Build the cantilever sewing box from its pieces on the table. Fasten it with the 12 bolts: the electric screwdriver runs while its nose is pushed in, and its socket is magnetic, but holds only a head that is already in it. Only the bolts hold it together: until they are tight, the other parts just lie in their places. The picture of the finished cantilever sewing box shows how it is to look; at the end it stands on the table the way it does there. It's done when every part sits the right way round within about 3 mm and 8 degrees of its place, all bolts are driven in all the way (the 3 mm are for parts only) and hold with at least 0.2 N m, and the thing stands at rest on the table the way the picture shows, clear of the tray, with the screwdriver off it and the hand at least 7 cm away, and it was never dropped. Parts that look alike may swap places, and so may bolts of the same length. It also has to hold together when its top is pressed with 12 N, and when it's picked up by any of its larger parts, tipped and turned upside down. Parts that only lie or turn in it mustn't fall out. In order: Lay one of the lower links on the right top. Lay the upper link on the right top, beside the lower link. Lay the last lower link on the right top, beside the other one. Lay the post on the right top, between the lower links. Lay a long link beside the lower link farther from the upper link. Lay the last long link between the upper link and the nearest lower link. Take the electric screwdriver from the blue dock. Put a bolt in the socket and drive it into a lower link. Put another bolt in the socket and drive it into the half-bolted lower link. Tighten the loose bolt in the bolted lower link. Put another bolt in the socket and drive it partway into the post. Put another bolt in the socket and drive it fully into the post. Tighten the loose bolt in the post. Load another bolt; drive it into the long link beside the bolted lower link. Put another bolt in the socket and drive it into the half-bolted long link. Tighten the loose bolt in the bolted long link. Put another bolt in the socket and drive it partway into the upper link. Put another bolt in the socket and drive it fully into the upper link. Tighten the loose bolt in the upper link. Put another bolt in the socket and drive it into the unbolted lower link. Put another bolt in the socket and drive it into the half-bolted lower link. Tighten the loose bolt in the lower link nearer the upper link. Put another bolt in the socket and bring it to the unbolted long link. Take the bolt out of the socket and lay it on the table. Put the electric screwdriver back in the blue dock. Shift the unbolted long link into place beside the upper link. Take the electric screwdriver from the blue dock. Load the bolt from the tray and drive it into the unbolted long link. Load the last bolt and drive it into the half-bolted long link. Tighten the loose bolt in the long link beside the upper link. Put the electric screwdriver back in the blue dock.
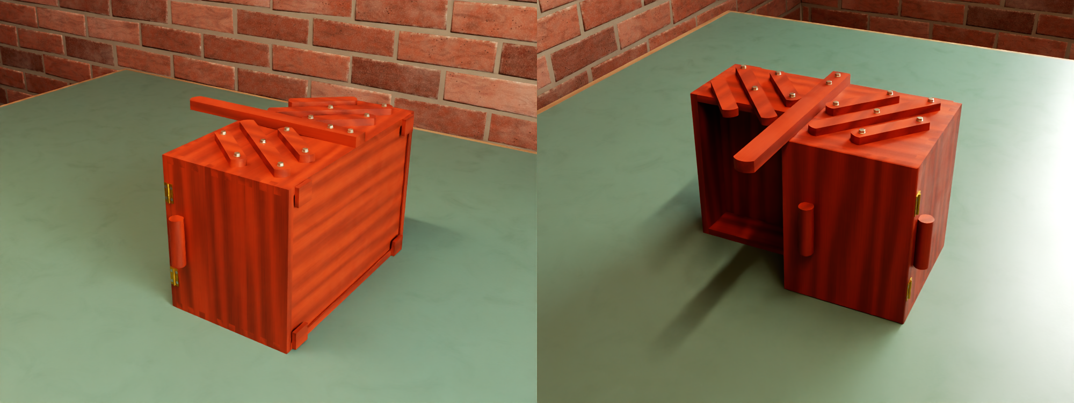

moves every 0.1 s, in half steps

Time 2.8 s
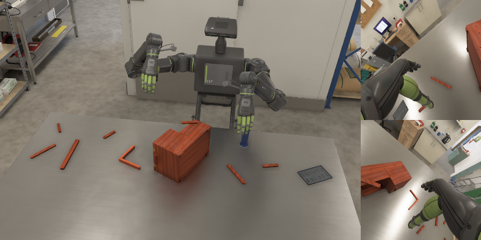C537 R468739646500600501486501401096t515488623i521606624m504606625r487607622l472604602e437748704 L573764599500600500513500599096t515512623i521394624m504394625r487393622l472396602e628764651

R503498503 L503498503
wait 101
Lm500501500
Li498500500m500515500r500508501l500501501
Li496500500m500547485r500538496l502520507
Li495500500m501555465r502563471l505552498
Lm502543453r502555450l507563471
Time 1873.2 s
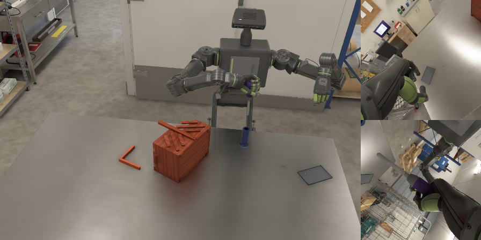C537 R598733622581519444553516583000t535560605i519535571m505535571r491531566l478538554e496753667 L669754632500600500532500595019t516477607i517430608m506456574r490460566l479461560e718757693

Lt500499500
L496506498
L491518492501500502500i500501500
Rm500507482 L483536483501500504500t500498499i500503499
L478550474501498507500t501496499i501505498m500500497r500500497l500500498
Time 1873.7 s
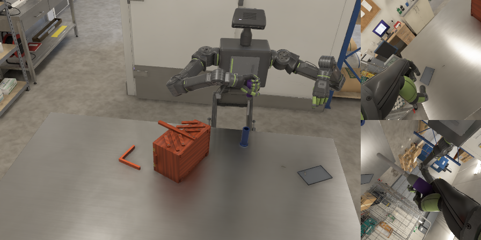C537 R598733622581519444553516583000t535560605i519535571m505534570r491531566l478538554e496753667 L668757631499600500532500595018t516476607i517430608m506456574r490460566l479461560e717759693

L472564466502498509500t501494499i501506498l501500497
L468574459503498510500t501494498i501505498m500500497r500500497
Ri502513488r500511483 L467580457503498510500t500496499i500503499m500500497r500500497l501499497
Rm500508483l502499500 L467582457500498510500t500497499i500503499m500500497r500500497
L467584457500498510500t500498500i500502500m500500497l500500498
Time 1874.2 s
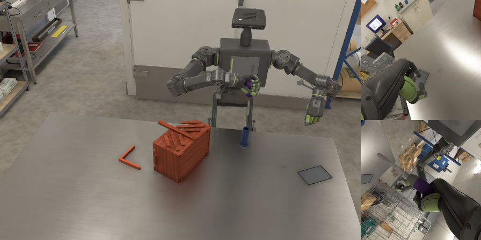C537 R598733622581519444553516583000t535560605i520535571m505534570r491531566l478537554e496753667 L660779619489599504530500595007t517469605i518438605m507456569r490460561l479460555e713770691

L467584457502498512500t501497500i501503500m500500497r500499497l500500498
Rl501500500 L467582457502496512500i500503500m500500497l500500498
Rm500508484r499511483 L467584457502496509500t501496500i501504500m500500497r500499497l500499498
L467584457502498509500i500503500m500500497r500499497l500499498
Ri501513487l501501500 L467584454500498510500t500496499i500503500
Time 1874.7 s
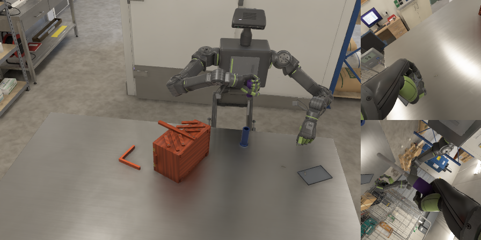C537 R598733622581519444553516583000t535560605i520535571m506534571r491531566l478537554e496753667 L651803607480598507528499596000t518464605i519442606m507456565r490459558l479459552e704783688

L469582456500498510500i500502500m500499498l500499499
L470580460500498510500t500497499i501503500r500499499l500499499
Rm500508484 L476572471501498507500t500498500i500502500m500499499
L487560485501498504500i500502500r500499499
L495544494t499503502i499496502m500501511r500502510l501503509
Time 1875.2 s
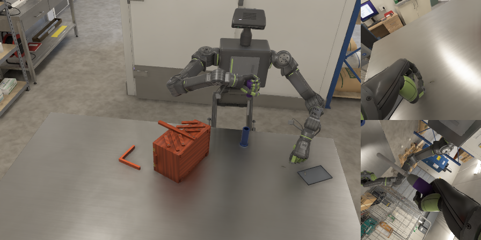C537 R598733622581519444553516583000t535560605i519535571m505534571r491531566l478538554e496753667 L644824598472596509527499596000t518461604i519446606m507455563r490457556l478458551e694791685

L499530498
L498516501t499503502
Lm500500502r500500502l500500502
Rm500508484 Lm500500501r500500501
hold
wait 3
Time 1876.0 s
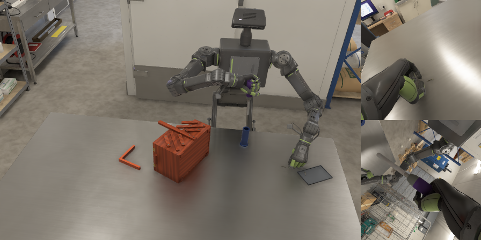C537 R598733622581519444553516583000t535560605i520535571m506535571r491531566l478538554e496753667 L644829597472596508526500596000t517464606i518441608m507457574r490460566l479461560e693793686

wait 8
Rr499511483
Rl501500500
hold
Rm501507484
hold
hold
hold
hold
hold
hold
Ri502513488
hold
hold
hold
Rm500507483
hold
hold
hold
Ri501513487
L498498501
L497498503497502500500
L494500502
L493502504498504501500
L491504505498504501500
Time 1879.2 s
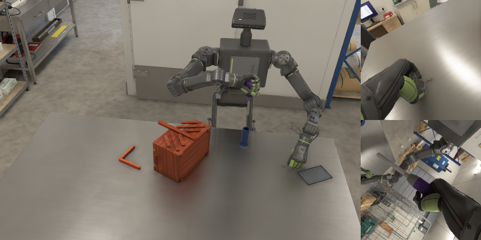C537 R598733622581519444553516583000t535560605i520535571m505535571r491531566l478538554e496753667 L642829597471596507529501596000t517464606i518441608m507457574r490460566l479461560e693793686

L491504505497504500500
L491504505497504500500
L491502505498504501500
L491502505498504501500
L491504505497504500500
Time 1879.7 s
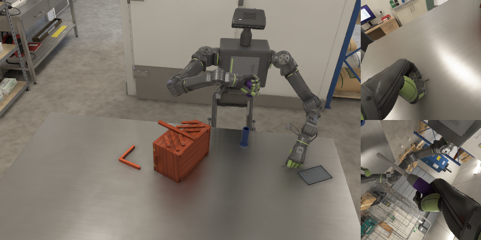C537 R598733622581519444553516583000t535560605i520535571m505535571r491531566l478538554e496753667 L640831598471596507532503595000t517464606i518441608m507457574r490460566l479461560e692794687

L490504503497506500500
L491504502
L494504502498504501500
L494506502
L497508503
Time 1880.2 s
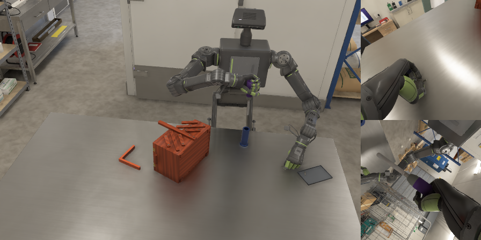C537 R598733622581519444553516583000t535560605i520535571m505535571r491531566l478538554e496753667 L638833598471596506535505593000t517464606i518441608m507457574r490460566l479461560e692795687

L497506503
Rl502499500 L500504503
L500502503
Rm500507483r499511484 L500502503
Rl501500500 L498502501
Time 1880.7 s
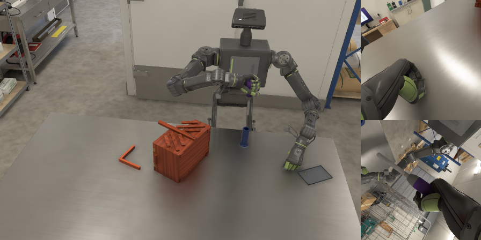C537 R598733622581519444553516583000t535560605i520535571m505535571r491531566l478537554e496753667 L638835598471595506535505593000t517464606i518441608m507457574r490460566l479461560e691796687

L498502501
Rl501501500 L498496501
hold
hold
hold
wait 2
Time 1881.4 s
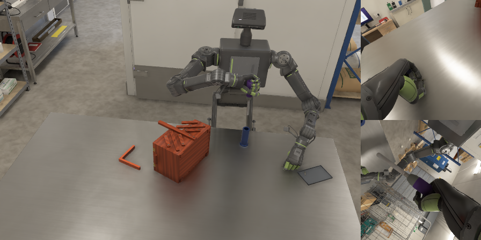C537 R598733622581519444553516583000t535560605i520535571m505535571r491531566l478538554e496753667 L638835598471596506535505593000t517464606i518441608m507457574r490460566l479461560e691796687

Ri502513488
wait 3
L500500500
Lt500499500i500502500
L500502503t500499499i500502499r500500499
Lt501496498i501504498m500500498r500500497l500500498
Lt501493497i501506497m500500497
Ri501513487r499511483 Lt501493497i501506497m500500497r500500497l501500497
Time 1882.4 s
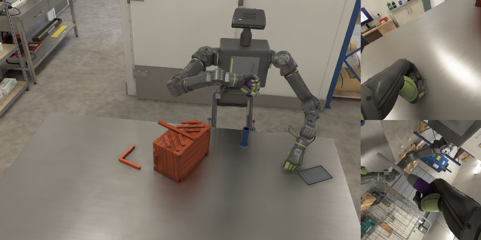C537 R598733622581519444553516583000t535560605i520535571m505535571r491531567l478538554e496753667 L639835598471596506535505593000t518462605i519444606m507457573r490460565l479461559e691796687

Lt500496498m500500497r500500497l501499497
L498498501t499504502i499498502m499500503r500500503l500500502
Lt500499500i500502500m499500502r500500502l500500502
Lt500494497i501507497m500500499r500499500l499500500
Lt501489495i502511494r500500497l500500497
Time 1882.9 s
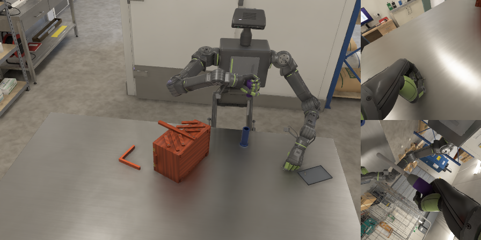C537 R598733622581519444553516583000t535560605i520535571m505535571r491531566l478538554e496753667 L638835598471596506535505593000t518460604i519446606m506457572r490460564l479461558e691796687

Lm500500497r500500497
Lm500500497r500500497l501499498
Lt501489494i501510494m500500497r500500497l501499498
Lm500500497l501499498
Lm500500497r500499497l500500498
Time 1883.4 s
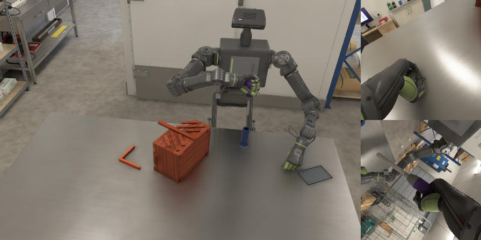C537 R598733622581519444553516583000t535560605i520535571m505535571r491531566l478538554e496753667 L638835598471596506535505593000t518459605i520447607m506457567r490460560l479460554e691796687

Lm500500497l500500498
hold
Lm500499498r499499498l500499499
Lt502489493l500499499
hold
Lm500499499r500499499l500499499
hold
Rl501501501
Rm501507482
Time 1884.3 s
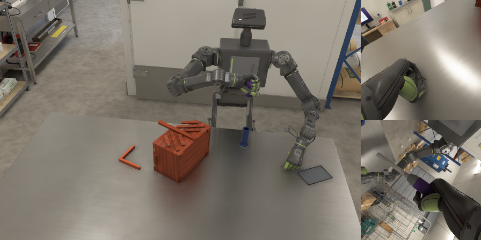C537 R598733622581519444553516583000t535560605i520535571m505535571r491531566l478538554e496753667 L638835598471596506535505593000t518459605i520447607m506455562r490457556l478458551e691796687

hold
hold
Rl501500500
hold
Rm500508483
hold
Rm500508484
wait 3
R502498499r500511483l501500499 L500498503
R508498494502502499500 L500494503
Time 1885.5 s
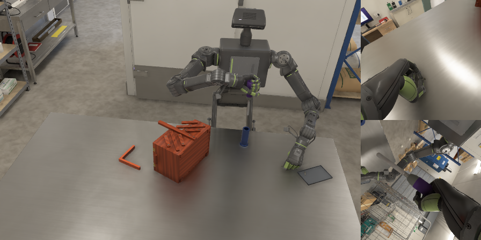C537 R598733622581519444553516583000t535560605i519535571m506534570r491531566l478538555e496753667 L638835598471596506535505593000t518459605i520447607m506455562r490457556l478458551e691796687

R515498487503506497500l501499499 L498488501
R520498481504508499500 L498478501
R525498474503508497500 L498460504501498504500
R530500470505510496500m500508485r499511483 L494440508503496510500
R533500468506512495500 L486438514508492522500
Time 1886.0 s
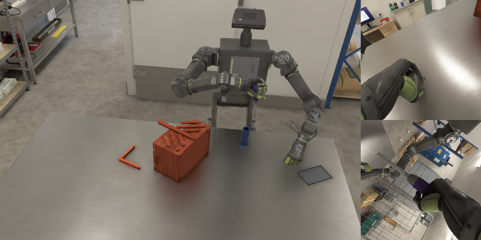C537 R605734614577519439560511579000t535560605i519535571m506534571r491531566l478537554e501753664 L637825599466594507533505594000t518459605i520447607m506455562r490457556l478458551e693794687

R531498469505512496500l501500500 L481446521511488532500
R531500469505510496500 L480454527512486539500t503489493
R531502469506512495500 L478456526512486539500
R531506469506512495500 L478458526513486541500
R530512470506512495500 L478464526513486541500
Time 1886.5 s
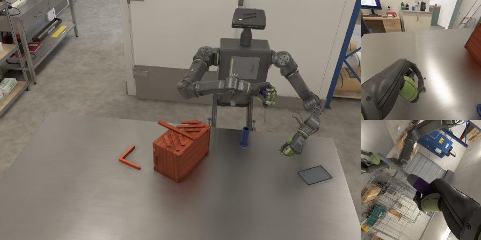C537 R614736604571518432569504573000t535560605i519535571m506534571r491531566l478537554e509752660 L631813606434574510518503598000t518460605i520447607m506455562r490457556l478458551e694797693

R525524480506514495500l502501500 L478470526510484541500
R517534489506514495500 L478474526509484542500
R509542498505512496500 L479476528509486542500
R503544503505510496500 L480478527508486540500
R501538504505506496500 L480482527506486542500
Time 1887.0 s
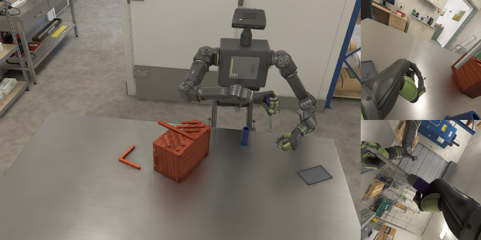C537 R618746601564519425576497565000t535560605i519535571m506534571r491531566l478538554e511757661 L625805612410543504504499600000t518460605i520447607m506455562r490457556l478458551e692804704

R501530504504504499500m500508486 L480486527507486543500
R501518504 L479486525507486543500t502488493i501510494
R500510503 L478486526506486542500
R498504504 L479484522504486536500
R498502504 L481480518503488529500
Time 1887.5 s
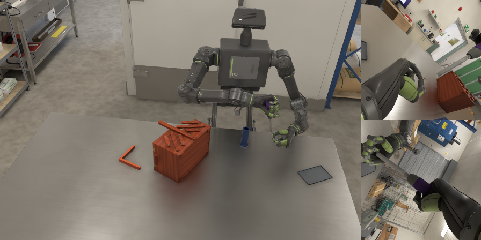C537 R618751601563519425577496564000t535560605i519535571m506534571r491531566l478538554e510760662 L620800618401507493492492599000t518459605i520447607m506455562r490457556l478458551e683813717

R500502503 L486478511502494519500
R500502503 L491482505
R500500503l501500501 L496488501500500503500
L497490500
R497498503
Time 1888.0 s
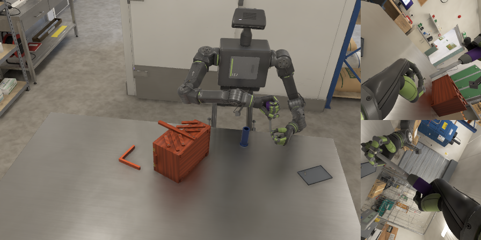C537 R619752601563519425577496564000t535560605i519535571m506534571r491531566l478538555e511761662 L618797618400501491491491599000t518459605i520447607m506455562r490457556l478458551e681814719

L497496503
hold
R500496503
hold
Rl501500500
Ri502512487
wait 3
Rl501500499 Lt503488492
Li501510494
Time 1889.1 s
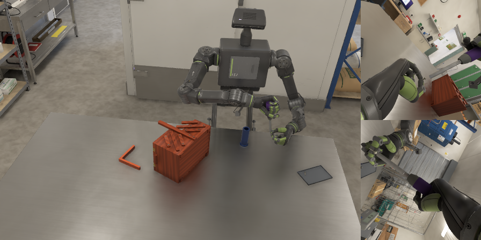C537 R619752601563519425577496564000t535560605i520535571m506534571r491531566l478538554e511761662 L618797618400501491491491599000t518459605i520447607m506455562r490457556l478458551e681814719

Rr498511483
hold
hold
Rr499511483
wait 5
Rl501500500
hold
Rr500511483
hold
hold
hold
hold
Rr499511483
hold
Rm499508486
Ri501512486
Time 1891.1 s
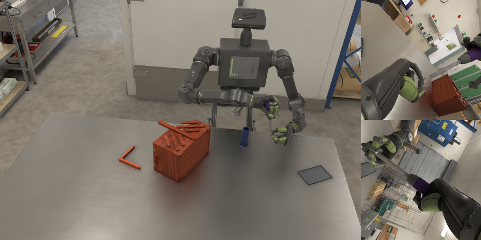C537 R619752601563519425577496564000t535560605i520535571m505534571r491531566l478538554e511761662 L618797618400501491491491599000t519459605i521447607m506455562r490457556l478458551e681814719

Rl502500501
hold
hold
Rm500508485
hold
Rm501508485l501500500 Lt502488491
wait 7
Rm500507484
hold
Rl501501500
hold
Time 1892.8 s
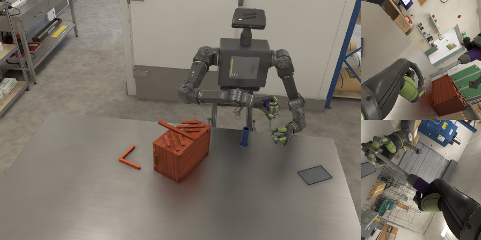C537 R619752601563519425577496564000t535560605i519535571m505534571r491531566l478538555e511761662 L618797618400501491491491599000t519459605i521447607m506455562r490457556l478458551e681814719

hold
Ri502512487 L497492503504500492500
L494486505507500484500i500509495
L493484504505500488500
Rl501500500 L496486501t503488491
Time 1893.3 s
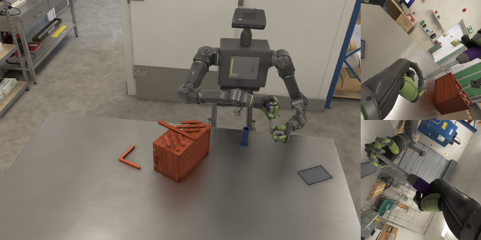C537 R619752601563519425577496564000t535560605i520535571m505534571r491531566l478538555e511761662 L617795619401509491490488599000t519457604i522447607m506455562r490457556l478458551e684812717

L496490501i500510493
Lt500490495i500511493
hold
L500498503
Rl501499500 Li502511493
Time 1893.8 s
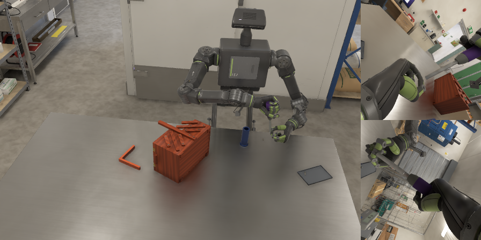C537 R619752601563519425577496564000t535560605i520535571m505534571r491531566l478538555e511761662 L617794619401509491490488599000t519457605i519448607m506455562r490457556l478458551e684812716

Lt500489494
L498498501
Li502512493
hold
Rm501508485l501500499
Ri501512487 Lt501488493
Li503512492
hold
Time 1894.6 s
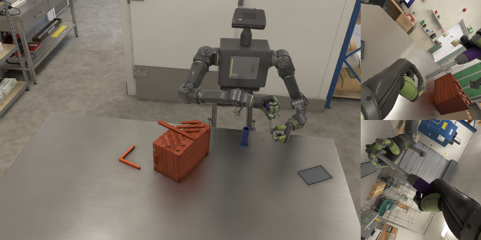C537 R619752601563519425577496564000t535560605i520535571m506534571r491531566l478537554e511761662 L617794618401509491490488599000t518457606i519448608m506455562r490457556l478458551e684812716

Rl501501500
hold
Rm500508485 Lt501488492
hold
hold
hold
hold
Rm500508486
hold
hold
hold
Rr498511483
hold
Rl502499500
Rr499511483
hold
hold
Rl501500500
hold
hold
Rr500511483l501501500
hold
hold
hold
hold
Ri502512486
hold
hold
hold
Rr499511483
hold
hold
hold
hold
hold
hold
hold
hold
hold
hold
Rl501500500
hold
hold
hold
hold
hold
Rl502499500
hold
hold
Rl501500500
hold
hold
Rl501501500
hold
hold
hold
hold
hold
hold
hold
hold
hold
Ri501512487
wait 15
Ri502512486
hold
hold
hold
hold
hold
hold
hold
Rm499508486
hold
Rr498511482
hold
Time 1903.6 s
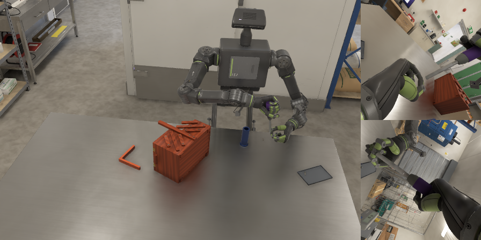C537 R619752601563519425577496564000t535560605i520535571m505535571r491531566l478538555e511761662 L617794618401509491490488599000t518457606i519448608m506455562r490457556l478458551e684812716

Rm500508486
Rr499511483
hold
Rm501508486
hold
hold
Rm500508485
hold
Rr500511483
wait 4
Rm501508485l501500500
hold
hold
hold
Ri501513487
Rm500507484
hold
Rr499511483
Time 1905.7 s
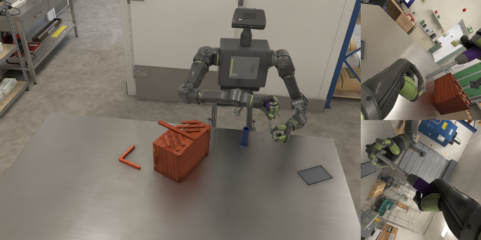C537 R619752601563519425577496564000t535560605i519535571m505534571r491531566l478538554e511761662 L617794618401509491490488599000t518457606i519448608m506455562r490457556l478458551e684812716

hold
hold
hold
hold
hold
Rm500508485r499511484
hold
hold
hold
hold
hold
hold
Rl501500499
hold
Ri502512486
hold
hold
Rm501508486l501500500
hold
hold
hold
Rm500508486
hold
hold
hold
hold
Rl502500501
hold
hold
hold
hold
Rl501500500
hold
hold
hold
hold
Rl501501500
hold
hold
Ri502512487m500508486
hold
hold
hold
Rt499503498l501500500
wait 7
Ri501512486
hold
Rl501499500
hold
hold
hold
hold
hold
Rl501501499
hold
Rr500511483
hold
hold
Rr499511483
Rl501500500
Rm500509487
hold
hold
hold
Rm500508486
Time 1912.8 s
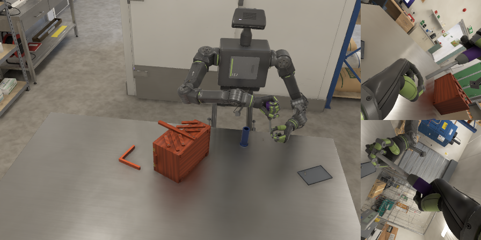C537 R619752601563519425577496564000t535561604i520535571m505535571r491531566l478537555e511761662 L617794618401509491490488599000t518457606i519448608m506455562r490457556l478458551e684812716

Ri502512487
hold
Rm500508485
Rl502500501
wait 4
Rm500507484l501500500
hold
hold
Rm501508485
hold
R497494503 L500500503
R497492503 L500504503
R497490503 L500508503
R497488503m500508485 L503508500499504496500
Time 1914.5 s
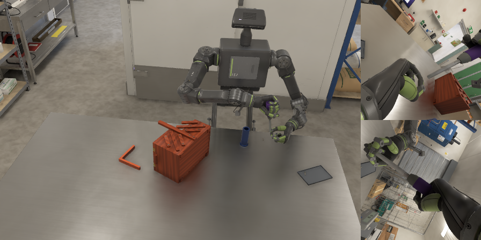C537 R618751601563519425577496564000t535561604i520535571m506534571r491531566l478537555e510760662 L617796619401508491490488599000t518457606i519448608m506455562r490457556l478458551e684812717

R496488501 L509508498496508493500
R485486504l501501500 L515504493494516487500
R468482511500500503500 L521498488489526478500
R450478518498500504500 L526492484487532472500
R437478524498500507500 L528492484487534472500
